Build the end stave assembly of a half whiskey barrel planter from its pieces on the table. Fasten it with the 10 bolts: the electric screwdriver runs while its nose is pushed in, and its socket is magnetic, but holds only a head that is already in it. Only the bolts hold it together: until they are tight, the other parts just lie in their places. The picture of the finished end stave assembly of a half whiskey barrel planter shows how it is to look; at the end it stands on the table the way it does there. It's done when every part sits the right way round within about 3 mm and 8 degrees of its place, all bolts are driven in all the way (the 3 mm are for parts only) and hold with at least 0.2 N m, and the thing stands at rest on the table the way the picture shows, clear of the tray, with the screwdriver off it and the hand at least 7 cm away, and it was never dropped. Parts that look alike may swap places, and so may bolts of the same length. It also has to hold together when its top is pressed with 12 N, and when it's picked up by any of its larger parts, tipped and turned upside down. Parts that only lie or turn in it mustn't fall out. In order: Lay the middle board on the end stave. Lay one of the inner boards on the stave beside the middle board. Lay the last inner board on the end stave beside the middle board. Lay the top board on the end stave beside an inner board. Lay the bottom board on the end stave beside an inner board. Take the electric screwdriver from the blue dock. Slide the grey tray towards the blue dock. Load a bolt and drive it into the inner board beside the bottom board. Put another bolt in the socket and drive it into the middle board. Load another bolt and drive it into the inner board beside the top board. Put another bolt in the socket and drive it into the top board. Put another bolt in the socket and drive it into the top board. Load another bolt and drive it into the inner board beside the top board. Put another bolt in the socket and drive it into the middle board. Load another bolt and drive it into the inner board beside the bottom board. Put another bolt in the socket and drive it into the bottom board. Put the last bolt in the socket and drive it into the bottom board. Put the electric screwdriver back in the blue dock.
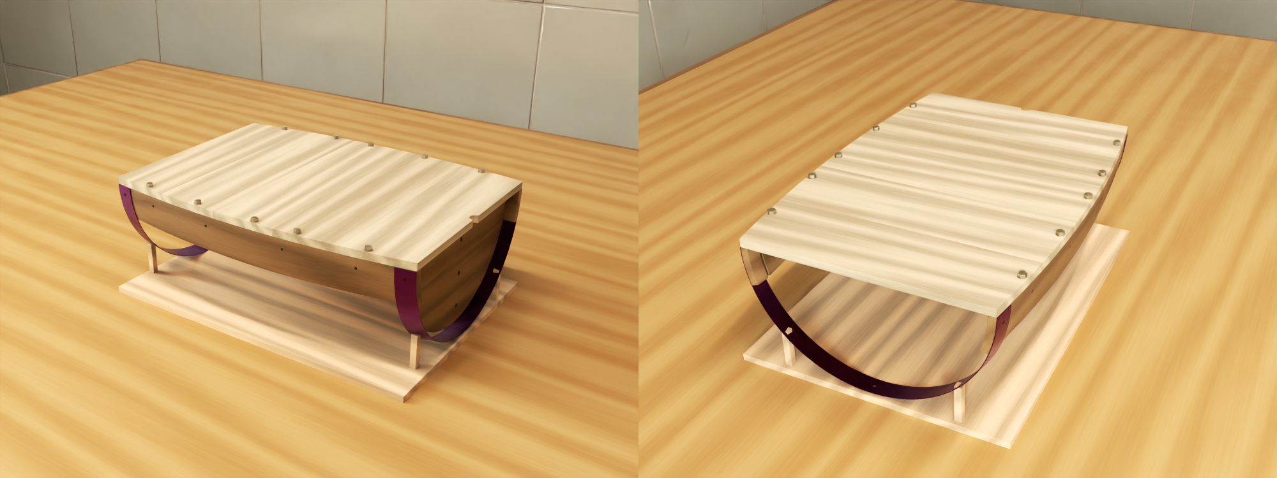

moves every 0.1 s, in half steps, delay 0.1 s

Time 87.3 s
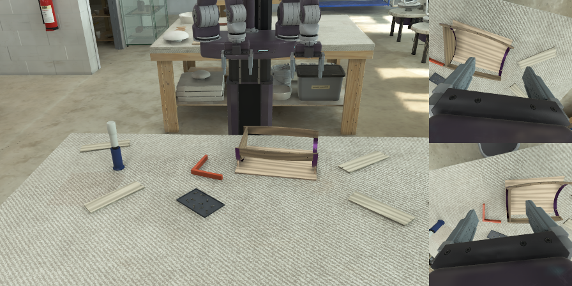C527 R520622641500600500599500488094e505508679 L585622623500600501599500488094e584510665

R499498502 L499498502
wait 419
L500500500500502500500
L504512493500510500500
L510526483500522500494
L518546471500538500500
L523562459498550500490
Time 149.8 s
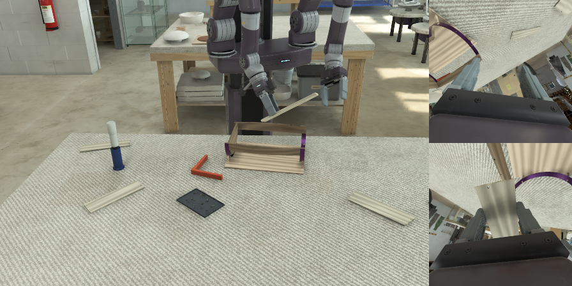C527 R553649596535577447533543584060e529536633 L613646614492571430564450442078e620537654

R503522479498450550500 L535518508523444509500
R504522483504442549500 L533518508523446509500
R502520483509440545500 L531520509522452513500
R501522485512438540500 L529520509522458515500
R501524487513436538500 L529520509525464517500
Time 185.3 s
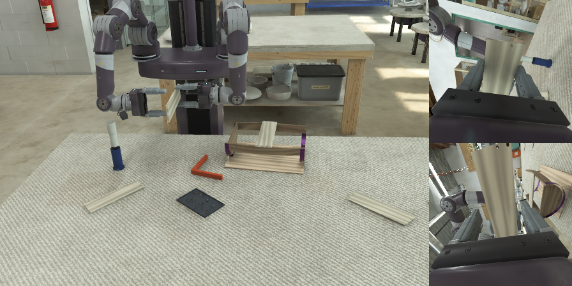C527 R450632598599500487500600501077e401568627 L461632614400502510502600504061e518563605

R451500502525528500500 L550506484529460483500
R464502496539542501500 L549510482536450477500
R472504494546550501500 L553514481539446474500
R472506494546552503500 L557516480538444472500
R468508495547552505500 L563518481538444470500
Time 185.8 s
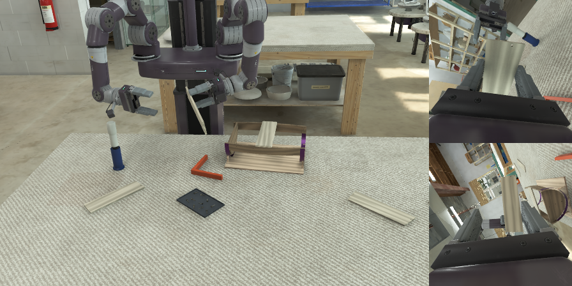C527 R439633597588510454506595532077e393562634 L475636609408525470512591538061e533556611

R466508494547554505500 L569518481536444469500
R464510494545554508500 L575518480536444469500e486432551
R462510497545554508500 L580518481534442469500e469430565
R459510502543554506500 L584518482530442470500e460440563
R458510504540556505500 L586518481529440474500e458448556
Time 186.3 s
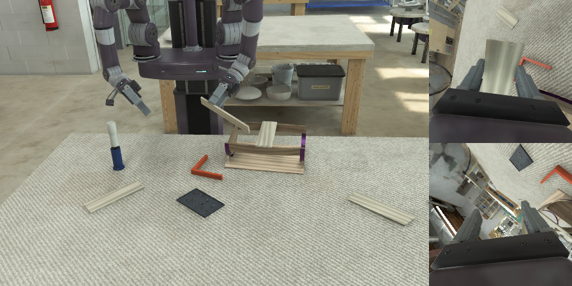C527 R428636596555541427527574562077e398546643 L496641603445561444504570572061e533539624

R459510502536556504500e545452516 L585516484528438479500
R459510502533554502500 L585516484526436481500e464470521
R457512502533556500500 L583518484525432486500
R460510504530558497500 L581518486522432490500
R460506506525560494500 L579516487520434497500
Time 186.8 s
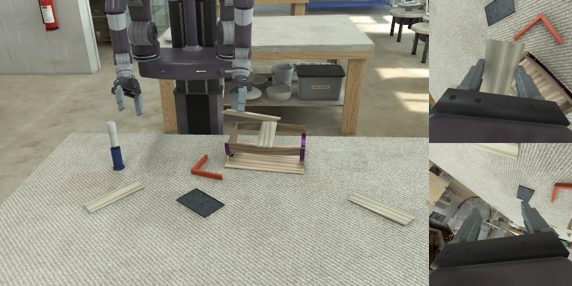C527 R416640597515567427561552560077e409534649 L519647599491582444466551579061e525531632

R462508505522556490500 L575518488519438502500
R464508505524552488500 L574522490522444507500
R464508505525544486500 L569522489526452512500
R466508506527538485500 L567524490528456514500
R467508508531534484500 L566526490528458514500
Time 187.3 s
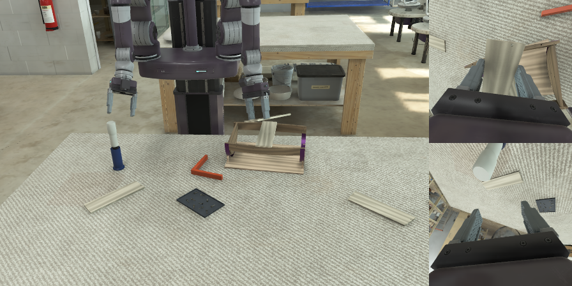C527 R406643598491583444589531533077e415529650 L540653596510593465425530559061e529531629

R469508510531530484500 L562530491527462516500
R467510510531530484500 L560534492529462516500e552534461
R467510508533532484500e478504477 L555538497529464516500
R467508510533532484500 L549542498526468514500
R466506514534532486500 L531540501518478508500
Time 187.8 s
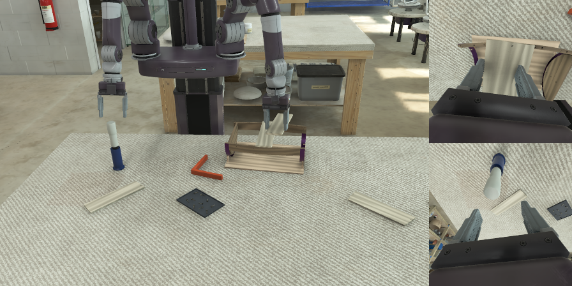C527 R398646601493597475599509509077e410528646 L555664594502600495405503532061e542540621

R468504512532530488500 L516532500511486503500
R475504508525522492500 L504524501507494502500
R483502506517516494500 L498512500502498501500
R491500506510508498500 L499504502499498502500
L499500502
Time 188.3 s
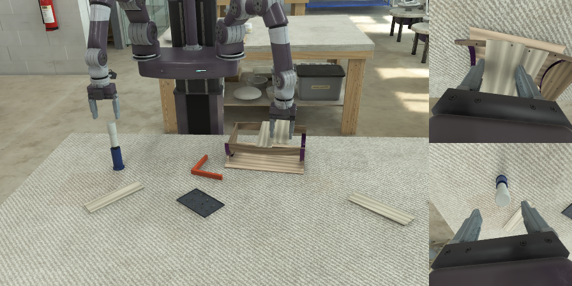C527 R391647603500600499599500488077e404532640 L558671593497600504403497523061e547549616

L500498500497500505500
L498498500497500505500
hold
hold
hold
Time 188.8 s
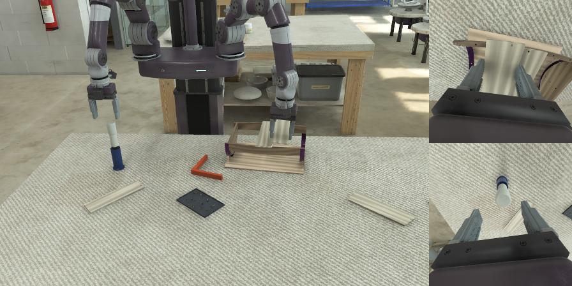C527 R391647603500600500599500488077e404532640 L558671593494600502403494523061e548550617

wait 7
L501500504
L501502506
L504506509
L506512515
L504514516
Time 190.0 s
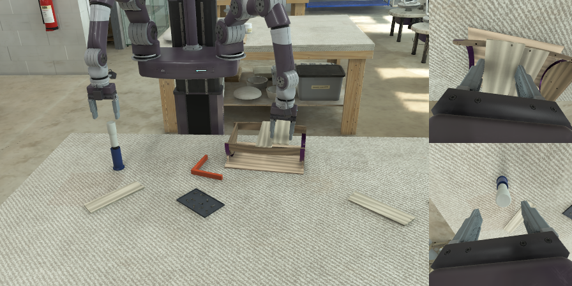C527 R391647603500600500599500488077e404532640 L559672594495600502403494523061e549550617

L503514512
L501510506
L499504504
L495502503
hold
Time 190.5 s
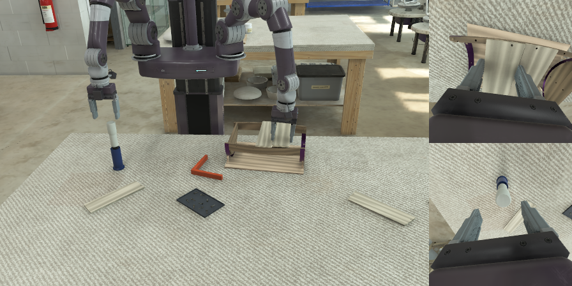C527 R392647603500600500599500488077e404532640 L560676596495600502403494523061e550553617

L499500502
L499502502
L499502502
L499502502
hold
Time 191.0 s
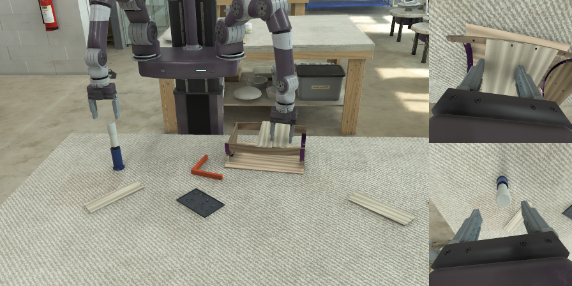C527 R391647603500600500599500488077e404532640 L559676596495600502403494523061e550554616

hold
L500502502
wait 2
L499502502502500500505
hold
L499502502500500500515
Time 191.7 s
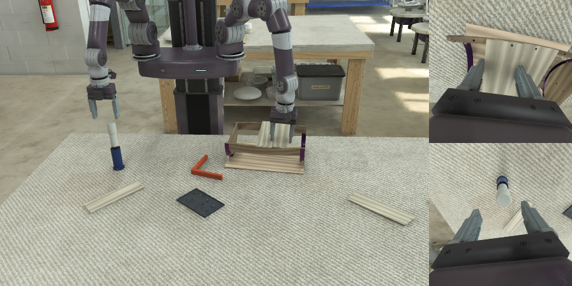C527 R391647603500600500599500488077e404532640 L559677596495600502403495523061e550554616

hold
L499502502500500500487
hold
L500502502
hold
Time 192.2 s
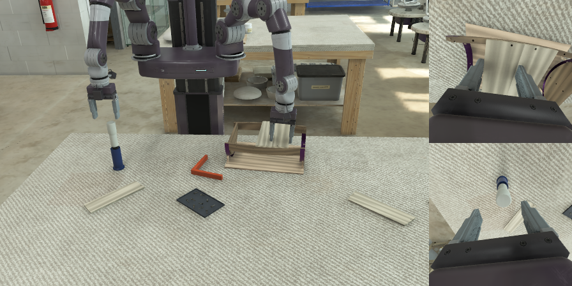C527 R391647603500600500599500488077e404532640 L559677596495600502403495523063e550554616

hold
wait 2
L500500502
L500498502500500500505
hold
L501498504
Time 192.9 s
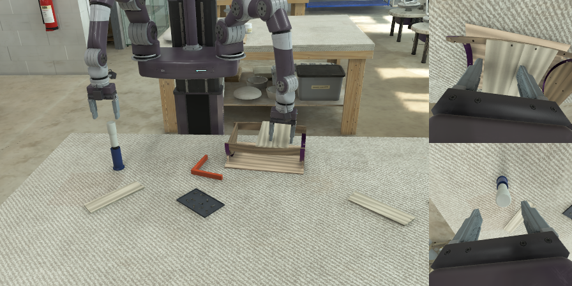C527 R391647603500600500599500488077e404532640 L559677596495600502403494523068e550554616

hold
hold
hold
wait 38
R501500498500502500500 L498494500500502498500
R504500491500504500500 L498482500499502496500
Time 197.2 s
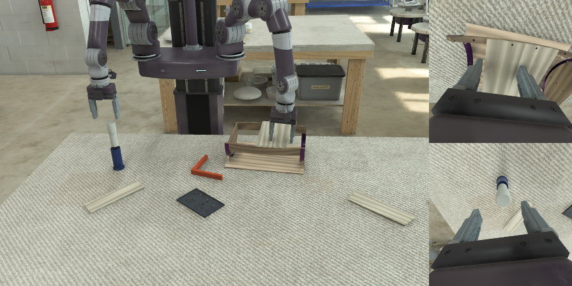C527 R391647603500600500599500488077e404532640 L559677596495600502403494523068e550554616

R510504481500508500500 L498468500497510495500
R519510467498514500500 L494458499497530495500
R524518455498518500500 L487458499499550496500
R527526448500520498500 L481466496500566498500
R528532448500522498500 L474474494500574500500
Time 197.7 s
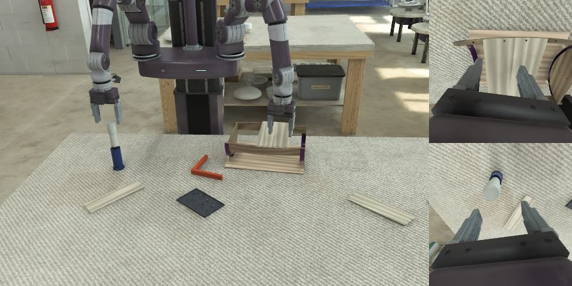C527 R396650595499600500597501478077e407536634 L558668596499600501410499544068e546546619

R528536448498522500500 L469480493500576500500
R527538450498522500500 L468484493500576500500
R524542453498522499500 L466486494500576500500
R522544456498522499500 L465488492500576502500
R522546456498522500500 L465492492500576502500
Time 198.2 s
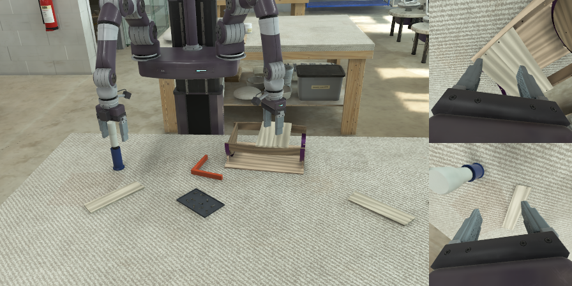C527 R403661581500600501591500458077e410549623 L550663594501600500464500593068e539541619

R521550458498522500500 L466494494500578500500
R519552460498522500500 L466496494500578500500
R518556465498522499500 L466496494500578502500
R515558468498522499500 L464498494500578502500
R514556474498522500500 L464500494500576500500
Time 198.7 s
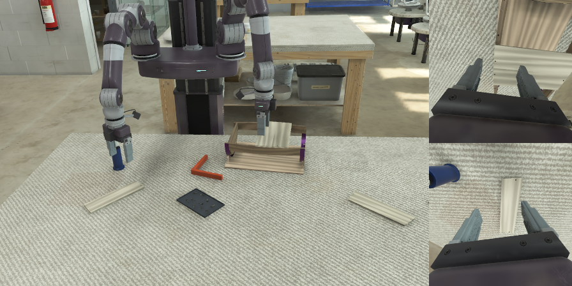C527 R409675569500600501579501439077e414566615 L540662591500600500537500593068e532540617

R511554479496520501500 L463500492500576500500
R508548484496516501500 L465500492500578500500
R505542488498512499500 L466500494500578500500
R505536495498508499500 L464500494500576502500
R502526500498504500500 L463500492500574502500
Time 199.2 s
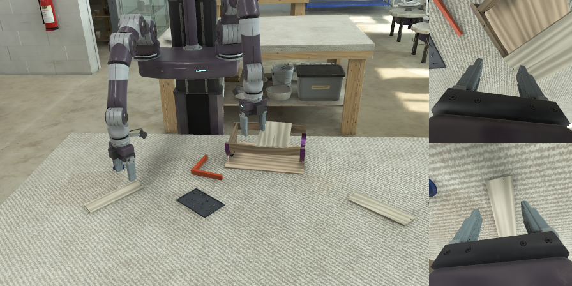C527 R412690563500600500568500427077e416582611 L530662589501600500591499542068e525540616

R500518502498502500500 L469498493500568500500
R500510502 L479498497500550500500
R499506502 L487498499500530500500
R500500500500500500500 L494498501
L498498500498502500500
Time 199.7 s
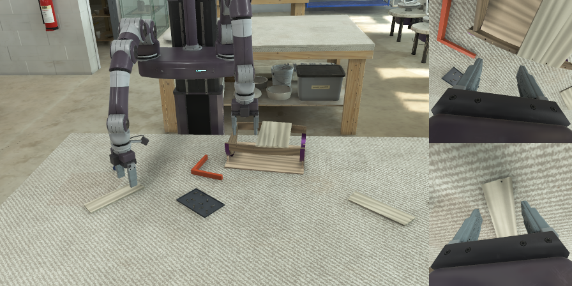C527 R412695563500600500566500425077e416587611 L523663587500600501599500489068e521541615

R500498502
hold
hold
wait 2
R499502502
R499510502
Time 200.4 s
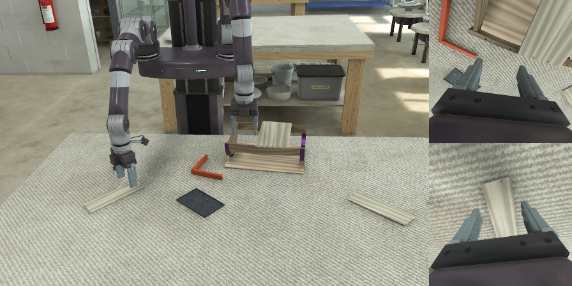C527 R412695563500600500566500425077e416587611 L523663587500600500599500488068e521541615

R499520502
R500530502
R500532502
R500526502
R498516500
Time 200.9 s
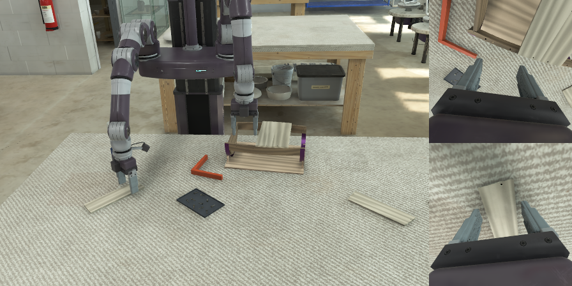C527 R412702563500600500566500425077e416594611 L523663587500600500599500488068e521541615

R500508500
R500504502
hold
hold
hold
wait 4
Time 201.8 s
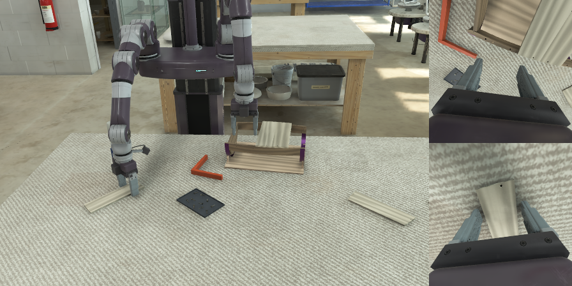C527 R412704562500600500566500425077e416597611 L523663587500600500599500488068e521541615

hold
R499496502
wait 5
R500498502500500500460
R500498502500500500460
R500498502500500500460
